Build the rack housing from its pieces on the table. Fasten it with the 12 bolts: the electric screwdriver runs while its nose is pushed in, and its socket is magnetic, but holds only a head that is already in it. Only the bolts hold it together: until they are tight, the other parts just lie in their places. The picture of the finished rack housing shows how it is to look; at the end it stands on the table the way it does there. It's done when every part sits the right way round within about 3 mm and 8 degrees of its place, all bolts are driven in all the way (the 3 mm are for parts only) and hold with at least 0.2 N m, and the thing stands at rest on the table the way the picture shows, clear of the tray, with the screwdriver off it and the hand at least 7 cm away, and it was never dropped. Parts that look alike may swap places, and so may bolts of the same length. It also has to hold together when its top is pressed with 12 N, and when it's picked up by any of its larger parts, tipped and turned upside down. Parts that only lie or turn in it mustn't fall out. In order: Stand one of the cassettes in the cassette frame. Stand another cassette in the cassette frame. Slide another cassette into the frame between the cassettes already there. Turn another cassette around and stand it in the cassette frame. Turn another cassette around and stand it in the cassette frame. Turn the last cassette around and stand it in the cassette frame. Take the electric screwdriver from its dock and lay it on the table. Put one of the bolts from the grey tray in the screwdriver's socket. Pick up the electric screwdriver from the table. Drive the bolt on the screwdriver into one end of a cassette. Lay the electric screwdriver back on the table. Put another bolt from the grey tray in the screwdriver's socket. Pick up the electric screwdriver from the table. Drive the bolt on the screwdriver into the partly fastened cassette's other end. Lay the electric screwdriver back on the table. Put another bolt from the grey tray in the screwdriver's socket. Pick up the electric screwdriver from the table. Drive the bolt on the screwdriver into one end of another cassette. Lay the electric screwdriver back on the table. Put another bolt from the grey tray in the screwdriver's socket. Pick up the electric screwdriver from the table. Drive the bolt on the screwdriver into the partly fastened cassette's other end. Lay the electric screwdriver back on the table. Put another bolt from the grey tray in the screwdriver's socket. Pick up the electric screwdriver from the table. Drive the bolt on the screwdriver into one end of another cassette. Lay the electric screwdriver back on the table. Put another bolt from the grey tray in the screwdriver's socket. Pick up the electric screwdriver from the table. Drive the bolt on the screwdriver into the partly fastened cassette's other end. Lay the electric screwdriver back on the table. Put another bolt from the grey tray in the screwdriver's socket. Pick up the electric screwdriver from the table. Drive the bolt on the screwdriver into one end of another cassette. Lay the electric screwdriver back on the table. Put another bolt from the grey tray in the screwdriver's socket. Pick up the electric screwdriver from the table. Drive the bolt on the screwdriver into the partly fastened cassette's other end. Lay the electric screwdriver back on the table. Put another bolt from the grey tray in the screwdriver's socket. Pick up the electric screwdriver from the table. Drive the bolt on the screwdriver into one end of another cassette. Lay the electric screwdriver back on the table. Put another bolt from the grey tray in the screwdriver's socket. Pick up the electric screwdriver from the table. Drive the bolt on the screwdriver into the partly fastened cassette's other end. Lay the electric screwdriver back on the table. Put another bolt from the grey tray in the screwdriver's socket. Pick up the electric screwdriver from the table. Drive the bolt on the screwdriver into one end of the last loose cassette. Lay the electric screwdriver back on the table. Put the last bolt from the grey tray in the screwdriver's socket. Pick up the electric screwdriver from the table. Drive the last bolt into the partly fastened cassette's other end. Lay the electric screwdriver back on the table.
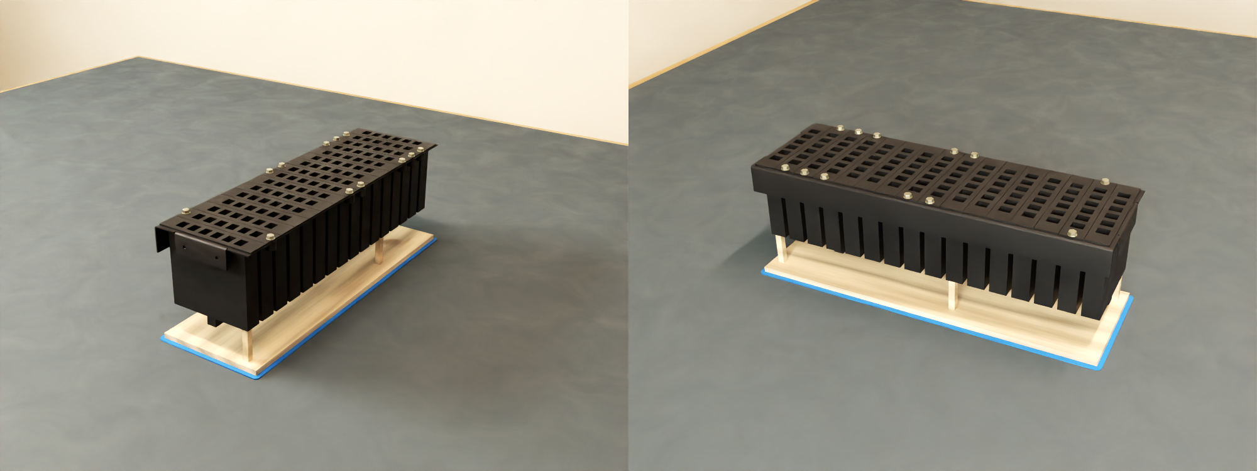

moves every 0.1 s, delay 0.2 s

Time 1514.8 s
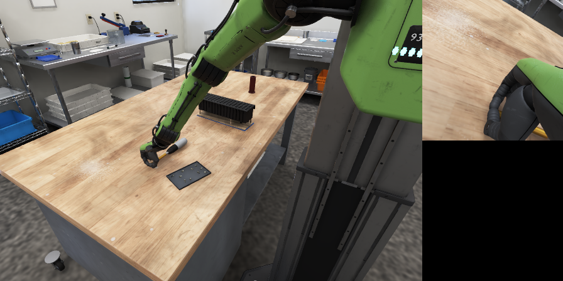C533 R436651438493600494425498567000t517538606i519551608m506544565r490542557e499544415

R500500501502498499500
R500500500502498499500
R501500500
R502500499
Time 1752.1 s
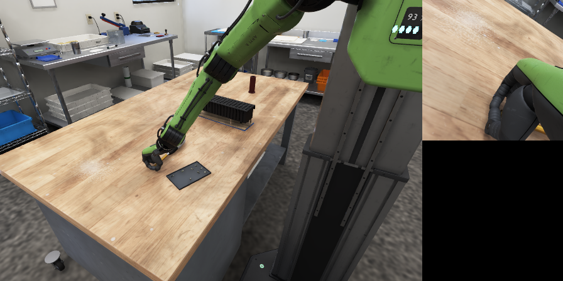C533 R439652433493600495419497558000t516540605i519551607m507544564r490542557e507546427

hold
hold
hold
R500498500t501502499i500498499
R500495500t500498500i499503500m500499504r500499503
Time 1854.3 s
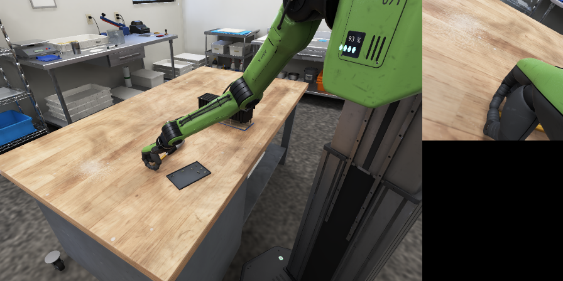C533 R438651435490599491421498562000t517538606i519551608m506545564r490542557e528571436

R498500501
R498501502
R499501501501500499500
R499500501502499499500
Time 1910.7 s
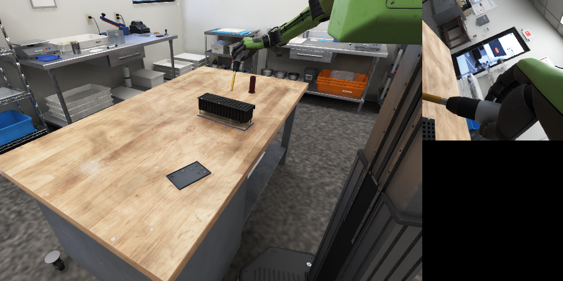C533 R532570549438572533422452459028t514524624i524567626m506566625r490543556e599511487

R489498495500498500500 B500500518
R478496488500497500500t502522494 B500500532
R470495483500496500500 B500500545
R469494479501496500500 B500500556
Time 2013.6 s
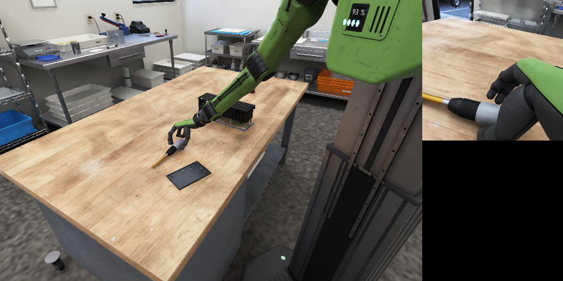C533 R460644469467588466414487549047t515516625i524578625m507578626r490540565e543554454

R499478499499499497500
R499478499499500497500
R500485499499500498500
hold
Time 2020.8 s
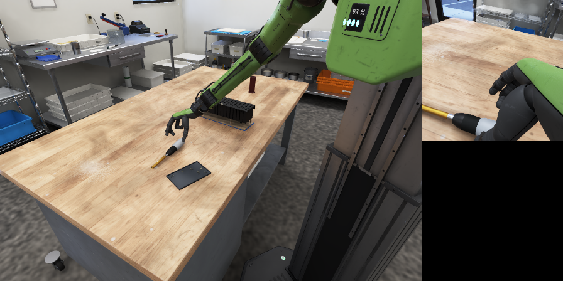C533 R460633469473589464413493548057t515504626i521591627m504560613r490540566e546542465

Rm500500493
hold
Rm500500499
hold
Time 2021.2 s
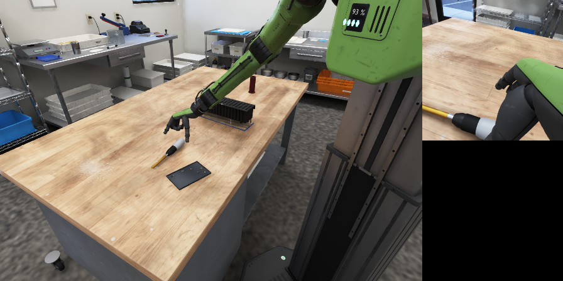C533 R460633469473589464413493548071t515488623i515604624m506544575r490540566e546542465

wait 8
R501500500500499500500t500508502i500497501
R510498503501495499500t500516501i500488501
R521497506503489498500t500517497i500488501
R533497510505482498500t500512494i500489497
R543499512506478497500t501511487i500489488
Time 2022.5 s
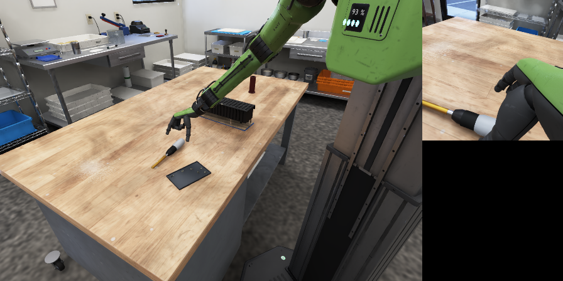C533 R463633470476590464410493543055t515499624i515596626m506544575r490540566e547541466

R548500513506478497500t501510486i501487483
R548500512505478498500t501512489i501490486
R548499512505479499500t501512494i501491493
R547498512505480499500t501509498i501490499
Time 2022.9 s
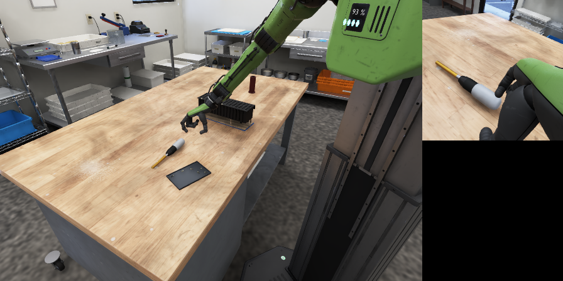C533 R482633475490594466401494513031t516515610i516579611m506544575r490540566e551534471

R542498510504483500500t501510499i501488500
R535498509503487500500t501506500i502489500
R526498506503490500500i501495500
R518499504502493500500t500505500i500496500
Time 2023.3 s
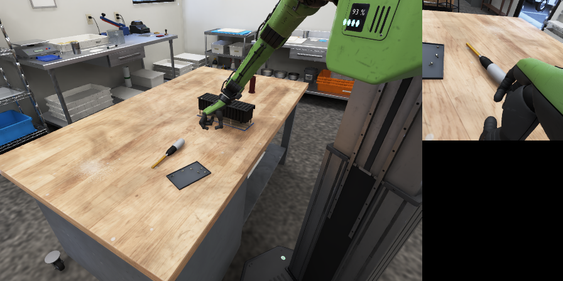C533 R501633480499596472401495485012t517528606i517566608m506544574r490540566e556530473

R510499501t499496499i500497499m500500499r500500499
Rt500499499i501494498m500500497r500500497
Rt500501498i501494497m500500497
Rm500500497r500500497
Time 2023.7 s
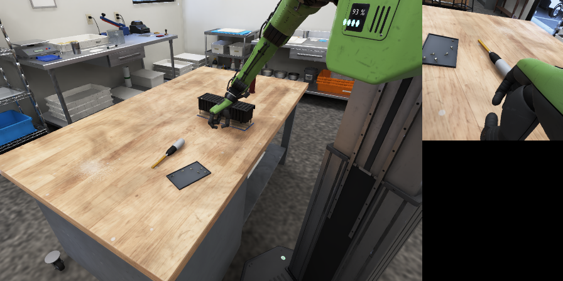C533 R508633482501597474403495477007t517530606i518561608m506543574r490540565e558529474

Rt500503499i500498499m500500497r500500497
Rt500501501i499505502m500500502r500500503 B500500503
R496499497500499500500t500501502m500500502 B500500512
R490497491501498500500i499504502 B500500526
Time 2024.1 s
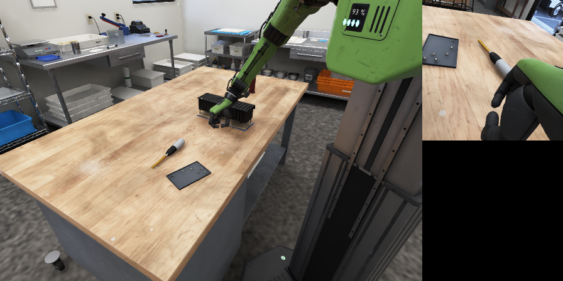C533 R508633481502596474403495477002t517533605i519556605m506543570r490540562e558529474

R483496484501496501500m500500502 B500500540
R480495480501495501500 B500500552
R482494479501495501500m500500502 B500500561
R487495482501496501500 B500500568
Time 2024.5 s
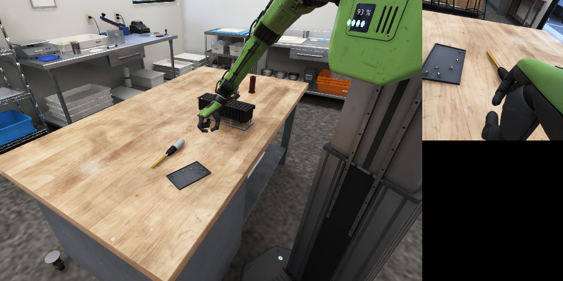C533 R494631469504597475407494464004t517533606i518561608m506543573r490540566e549527472

R490495485501497501500 B500500573
R493496488500498501500 B500500575
R496498492 B500500575
B500500571
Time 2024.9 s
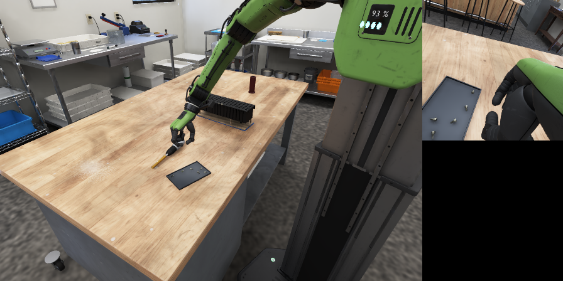C533 R470629439509597478419494441004t517533607i518561608m506543574r490540566e525524462

R502500502 B500500566
R503501507500501500500 B500500558
R504503513500502499500 B500500548
R504504518500503499500 B500500535
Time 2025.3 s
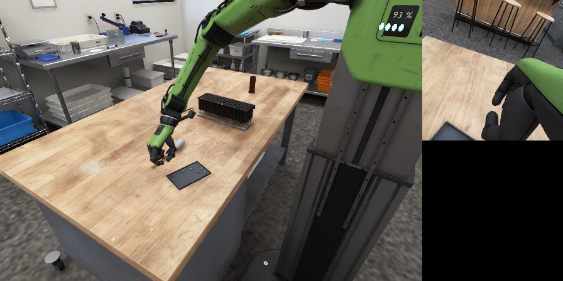C533 R457629412513597480434494426004t517533607i518561608m506543574r490540566e506524446

R505505522500504499500 B500500522
R506505526500505499500 B500500509
R506505527500505499500
R505504522500504499500
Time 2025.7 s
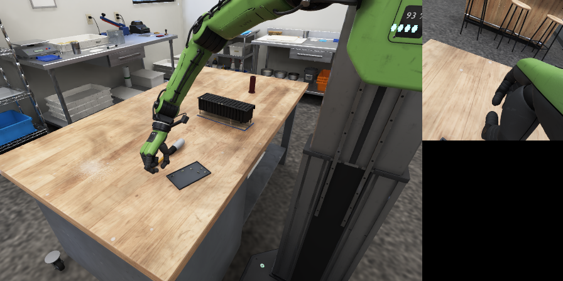C533 R455631407516597481437495423004t517533606i518561608m506543574r490540566e499526437

R504502513
R502500505500501500500
R501500502
R500500500
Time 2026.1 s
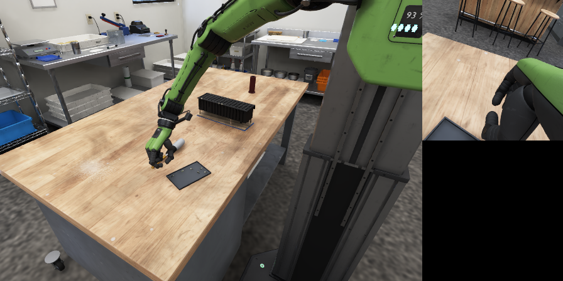C533 R457632415516597480433495426004t517533607i518561608m506543574r490540566e502528438

hold
hold
hold
hold
hold
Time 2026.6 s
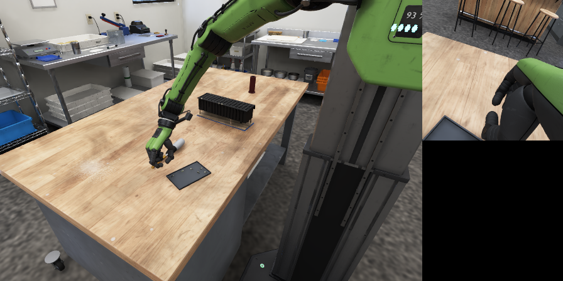C533 R457633416516597480433495426004t517533607i518561608m506543574r490540566e503529438

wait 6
R500502500
R500507500e500508500
R500514500e499514500
R500516500
R500511500
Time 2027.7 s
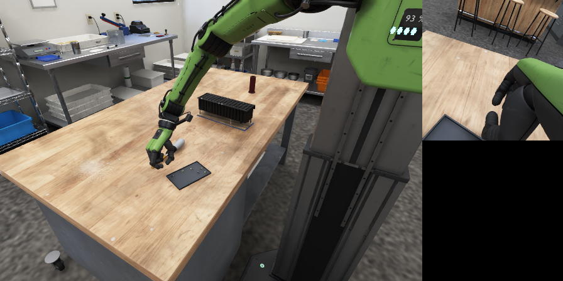C533 R457635416516597480433495426004t517533607i518561608m506543574r490540566e503530438

R500504500
hold
hold
hold
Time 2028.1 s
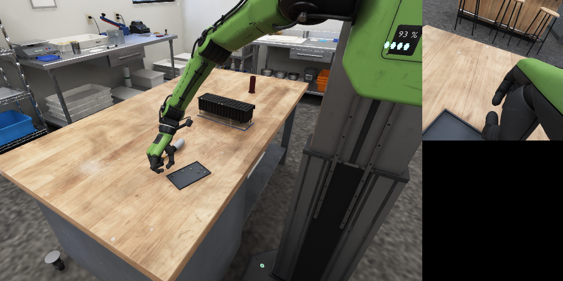C533 R457639416516597480433495426004t517533607i518561608m506543574r490540566e503535438

hold
hold
R502500502500499500500
R508498509500495501500
R517498517501490503500
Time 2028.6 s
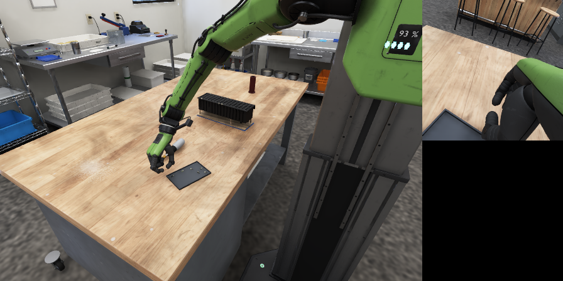C533 R457639416516597480433495426004t517533607i518561608m506543574r490540566e503534438

R526502525501486506500
R532506529502485509500
R531510527502488510500
R526512522503492510500
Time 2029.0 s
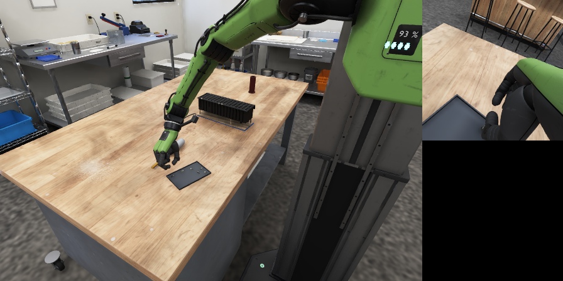C533 R463639422513598483444493418004t517533607i518561608m506543574r490540566e505534440

R519511515503495507500
R512507509502498505500
R505503504501499502500
hold
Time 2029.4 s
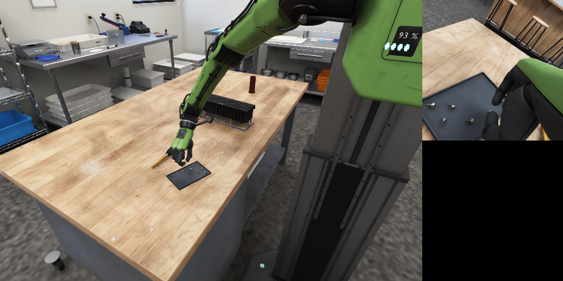C533 R474643432502599487456489411004t517533607i518561608m506543574r490540566e513539441

hold
hold
hold
hold
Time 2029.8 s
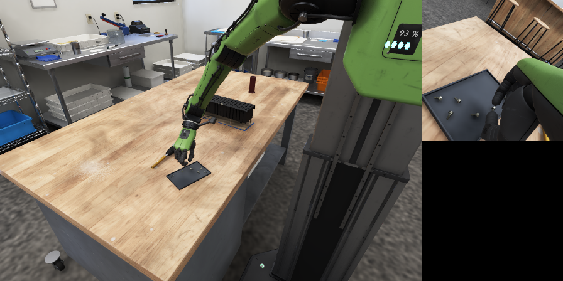C533 R475644433500599488457489410004t517533607i518561608m506543574r490540566e515539441

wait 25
R502502500500499501500
R504505500
R506507499501499502500
R507508497502498503500
R507508497501500503500
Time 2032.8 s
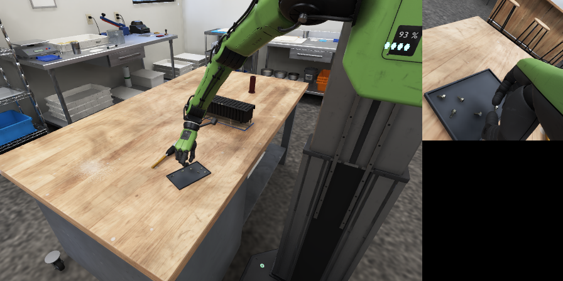C533 R476646433499599489458489410004t517533607i518561608m506543574r490540566e515540441

R506509497501502502500
R504509498501504501500
R501508499500505500500
R500506500500505500500
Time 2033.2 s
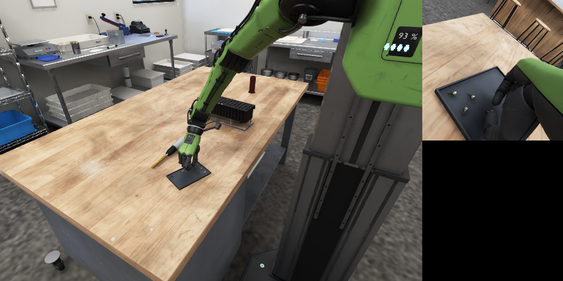C533 R479650432496599490458490410004t517533607i518561608m506543574r490540566e518542441

R500504500500503500500
R500502500
R500502499500501501500
R500501499
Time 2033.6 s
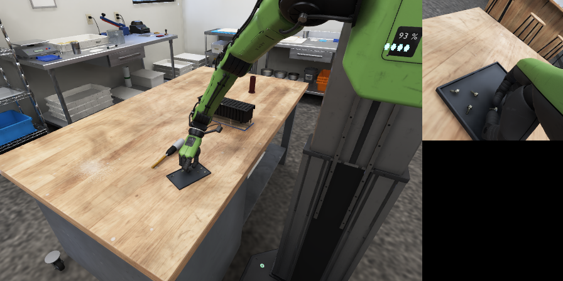C533 R479652432496599490453490412003t517534605i518561608m506543574r490540566e519545440

hold
R500501499500500500500t500498502
Rt500503501i501495500
hold
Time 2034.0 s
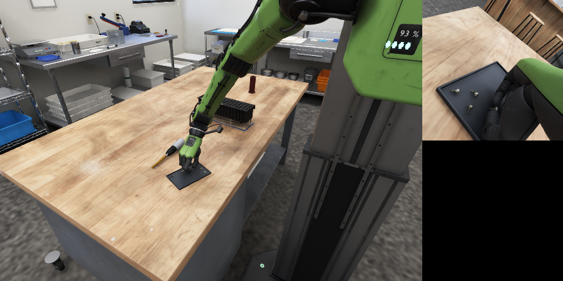C533 R479652433495599491453489413003t517534605i518561608m506543574r490540566e520545439

Ri500495500
Rt500501501i500495500
Rt500501501i500495500
Rt500501501
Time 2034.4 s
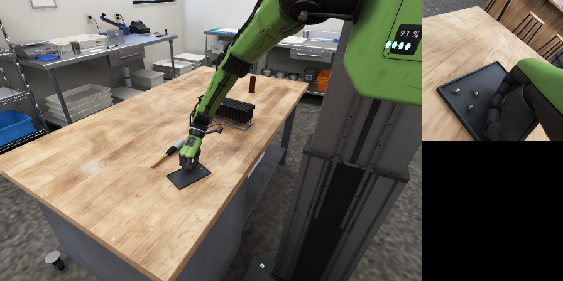C533 R479652433495599491453489413000t517538605i519556608m506543574r490540566e520545439

Rt500502501
Rt500500501i500500501
Rt501500500i500498499m500500499
Rt501502499i501496498m500500497r500500497
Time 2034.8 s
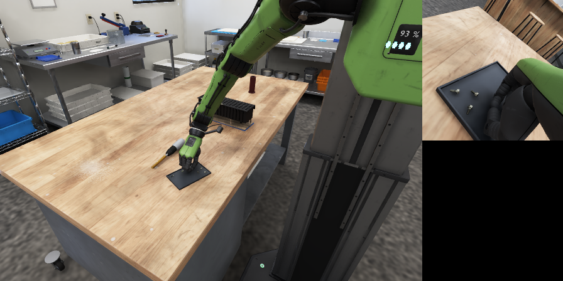C533 R479652432495599491453489413000t517539606i519552608m506543574r490540566e520545439

hold
Rm500500497r500500497
R500499500500499500500m500500497r500500497
R501496500500497500500m500500497
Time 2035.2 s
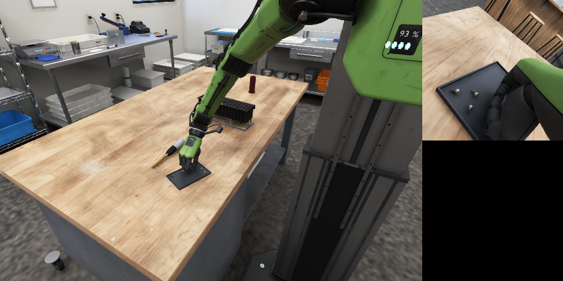C533 R479652432495599491453489413000t518539605i520552607m506543571r490540563e519545439

R501493499500495500500m500500497r500500497
R500491499500494500500m500500497r500501497
R498491501500495500500m500500497
R496491502500496500500m500501498
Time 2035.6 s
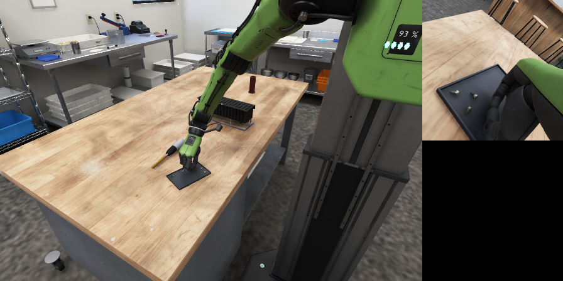C533 R479650432495599491457490410000t518538606i520551607m507543568r490540560e519544440

R494492503500497500500r500501499
R493493503500498500500m500501499
R494494503
R496495503500499500500
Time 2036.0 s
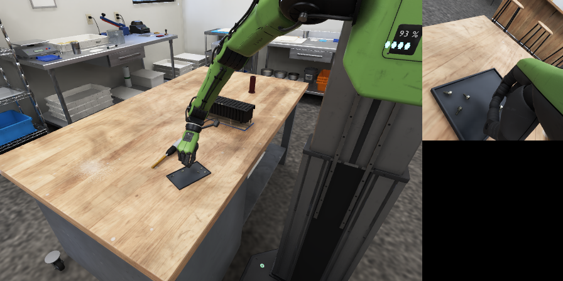C533 R477647433496599491462490408000t518538606i520551607m507544565r490542558e517540441

R497497502
R498498501
hold
hold
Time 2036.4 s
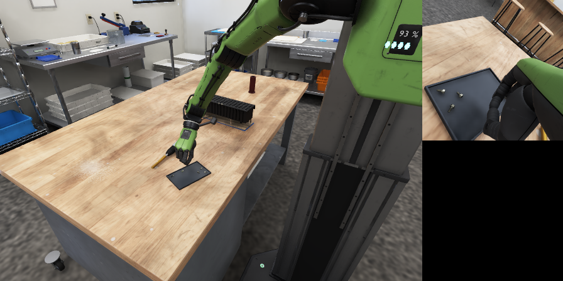C533 R475645434496599491463490408000t518538606i520551607m507545564r490542557e515539441

hold
hold
hold
Rt500503498
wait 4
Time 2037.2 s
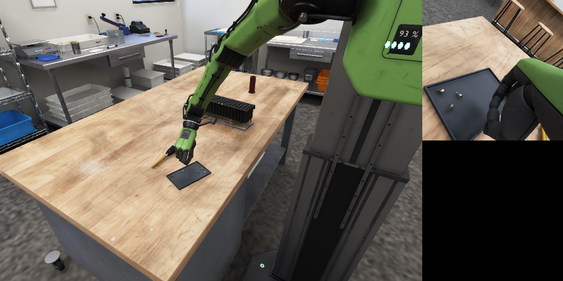C533 R475645434496599491463490408000t518538606i520551607m507545564r490542557e515539441

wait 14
R499498500500501499500
R496494500500502495500
R493491500501505492500
R491490500502508490500
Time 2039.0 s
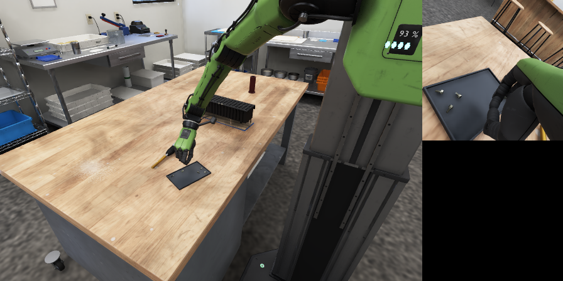C533 R475644434497600490462490408000t518538606i520551607m507545564r490542557e515539441

R489491497503511489500
R485494491503514490500
R483498488503515492500
R483501488503515494500i500498499
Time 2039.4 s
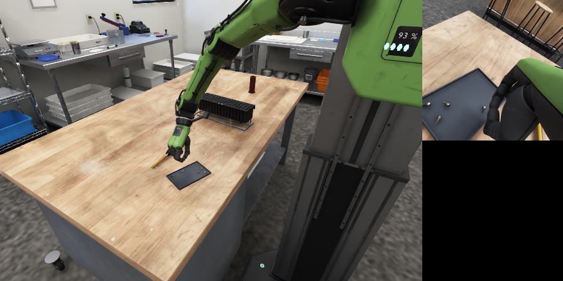C533 R471640434512599493449500414000t518538606i520551607m507545564r490542557e509533443

R485504491503516494500
R486504494504516495500
R487504495504516496500
R487504497504516497500
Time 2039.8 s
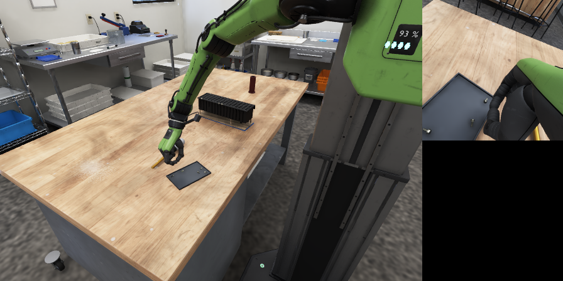C533 R465641429520598494431509429000t517538606i519551608m507545564r490542557e505530442

R487504497504517498500
R488503498504517498500
R489503499504517499500
R489502499503517499500
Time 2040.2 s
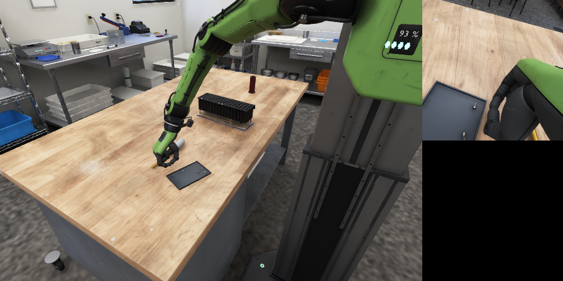C533 R459642428523597494416517449000t517538606i519551608m507545564r490542557e503529441

R489502498503517500500
R489501498503516500500
R489500499502517501500
R489499501502517502500
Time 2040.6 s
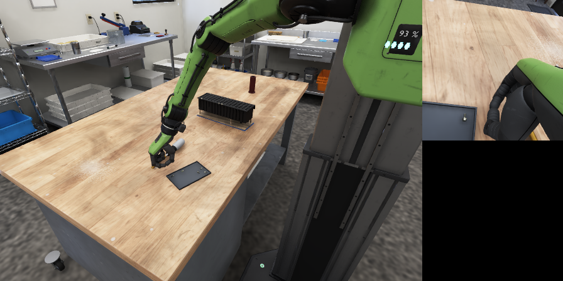C533 R454643427522597493406519473000t517538606i519551608m507545564r490542557e501529440

R490499502503517502500
R490499505503517503500
R492499507502516503500
R494499509503516504500
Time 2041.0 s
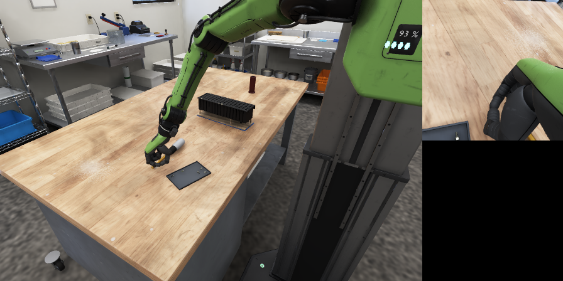C533 R449643428518598491402518498000t517538606i519551608m507545564r490542557e500528440

R495500513504517504500
R498500516504517504500
R498501516503516505500
R494503512502516506500
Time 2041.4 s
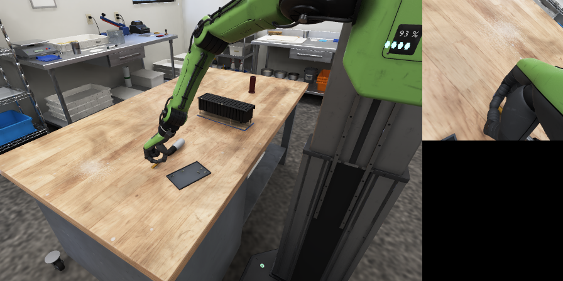C533 R446643433510599492404512524000t517538606i519551608m507545564r490542557e500528440

R491505506501515507500
R491506503500513506500t501504499i501497499
R493506502500510505500
R496506501500507503500t501504498
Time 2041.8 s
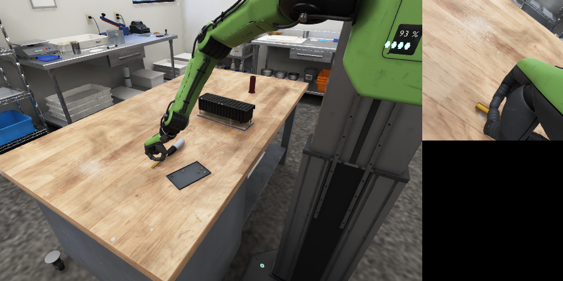C533 R443644437500600493411503546000t517538606i519551608m507545564r490542557e503532439

R498504500500505502500
hold
hold
hold
